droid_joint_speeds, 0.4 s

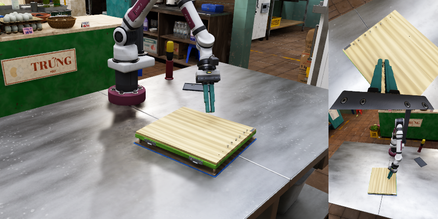R joints -10 34 110 -66 30 -86, 473 -4 102, 41 -30 -86, -62 -78 -3, 6. Camera 1113 -875 559, -65 65 -40, 70 71 2

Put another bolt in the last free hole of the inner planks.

[0.09, 0.44, -0.39, -1.27, 0.43, 0.97, 1.00]
